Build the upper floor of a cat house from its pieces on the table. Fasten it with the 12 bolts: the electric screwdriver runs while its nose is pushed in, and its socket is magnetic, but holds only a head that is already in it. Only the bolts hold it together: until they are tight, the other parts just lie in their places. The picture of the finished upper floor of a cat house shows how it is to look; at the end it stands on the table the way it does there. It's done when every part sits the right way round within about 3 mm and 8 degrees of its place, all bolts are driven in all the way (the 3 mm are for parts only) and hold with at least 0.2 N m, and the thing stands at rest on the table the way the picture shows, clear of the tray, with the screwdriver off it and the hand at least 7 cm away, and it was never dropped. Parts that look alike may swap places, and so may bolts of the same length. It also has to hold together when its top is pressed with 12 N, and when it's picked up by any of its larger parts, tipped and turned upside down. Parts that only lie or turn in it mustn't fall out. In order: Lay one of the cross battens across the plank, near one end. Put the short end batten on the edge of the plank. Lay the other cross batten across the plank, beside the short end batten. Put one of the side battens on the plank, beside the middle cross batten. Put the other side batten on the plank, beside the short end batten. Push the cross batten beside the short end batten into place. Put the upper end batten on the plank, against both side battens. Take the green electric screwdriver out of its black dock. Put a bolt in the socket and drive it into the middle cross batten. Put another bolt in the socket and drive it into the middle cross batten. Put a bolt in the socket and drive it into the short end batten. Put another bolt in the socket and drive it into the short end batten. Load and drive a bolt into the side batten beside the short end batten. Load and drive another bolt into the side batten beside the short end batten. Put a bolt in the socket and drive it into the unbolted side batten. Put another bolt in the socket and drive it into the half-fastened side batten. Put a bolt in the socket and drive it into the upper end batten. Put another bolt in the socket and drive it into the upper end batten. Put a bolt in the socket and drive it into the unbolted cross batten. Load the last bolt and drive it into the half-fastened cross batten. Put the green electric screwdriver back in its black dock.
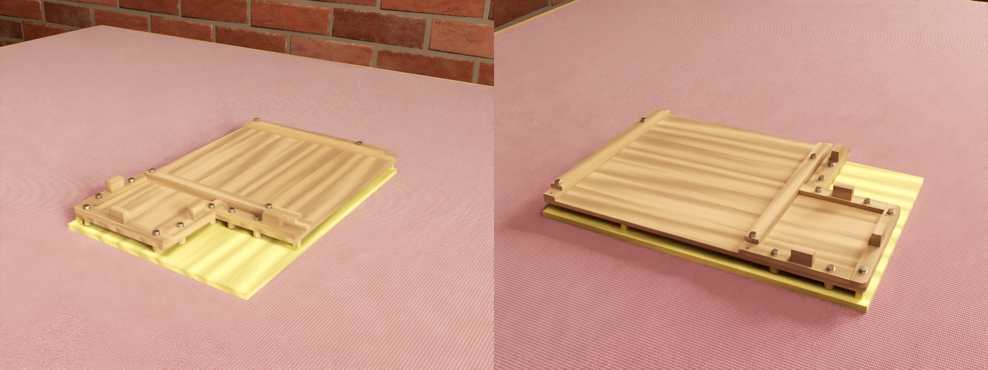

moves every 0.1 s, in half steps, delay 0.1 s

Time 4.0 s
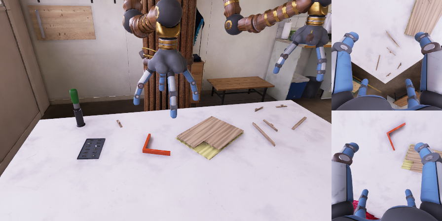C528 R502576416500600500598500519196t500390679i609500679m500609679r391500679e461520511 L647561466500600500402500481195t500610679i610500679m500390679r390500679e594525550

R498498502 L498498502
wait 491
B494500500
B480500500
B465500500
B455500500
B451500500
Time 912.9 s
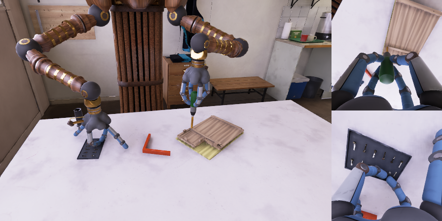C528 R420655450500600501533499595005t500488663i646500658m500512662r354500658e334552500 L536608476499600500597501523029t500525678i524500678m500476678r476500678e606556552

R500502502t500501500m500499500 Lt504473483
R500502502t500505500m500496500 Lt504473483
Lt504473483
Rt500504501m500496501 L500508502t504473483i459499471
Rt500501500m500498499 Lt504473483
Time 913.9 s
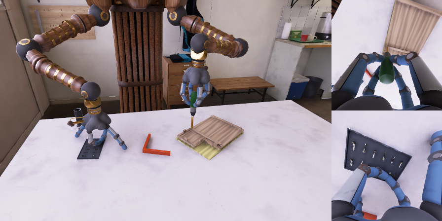C528 R420655450500600501533499595000t500493662i640500663m500508662r362500663e334553500 L536608476499600500597501523029t500525678i524500678m500476678r476500678e606556552

Ri492500505r508500505 Lt504473483
Ri492500505r508500505 Lt504473483i459500471
Ri492500505m500492494r508500505 Lt504473483
Ri492500505r508500505 L500508502t504473483
Ri492500505r508500505 Lt504473483i460500472
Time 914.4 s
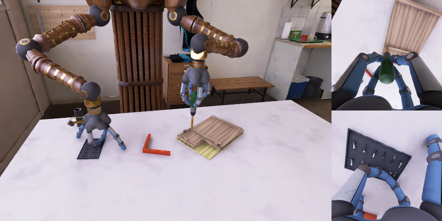C528 R420655450500600500533500595000t500493663i632500668m500507663r368500668e334552500 L536608476499600500597501523029t500525678i524500678m500476678r476500678e606556552

Ri492500505r508500505 Lt504473483
Ri492500505r508500505 Lt504473483
Rt500503498i492500505m500495497r508500505 Lt504473483
Lt504473483
Ri493500504r507500504 Lt504473483
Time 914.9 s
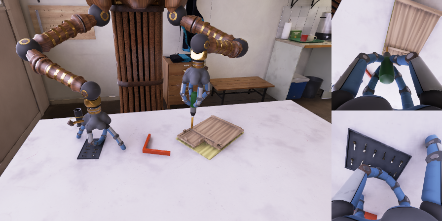C528 R420655450500600500533500595000t500493663i631500669m500507663r369500669e334552500 L536608476499600500597501523029t500525678i524500678m500476678r476500678e606556552

R500502502i494500504m500496496 L500508504t504473483
R500496502i493500504r508500505 Lt504473483
R500490500t500502498m500497497r507500504 Lt504473483
R498484500i496500502r504500502 Lt504473483
R498476500t500501499i501500500m500497498r499500500 Lt504473483
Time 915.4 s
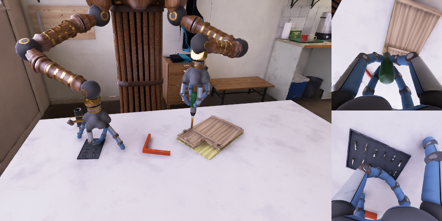C528 R420653450500600501533499595000t500493662i625500672m500507662r375500672e334552500 L536609476499600500597501523029t500525678i524500678m500476678r476500678e606556552

R500474500i503500498r496500498 Lt504473483
R500478500i503500498r496500498 Lt504473483
R500486500i503500498r497500498 Lt504473483i459499471
Ri503500498r497500498 Lt504473483
R502498502i503500498r497500498 L500508502t504473483
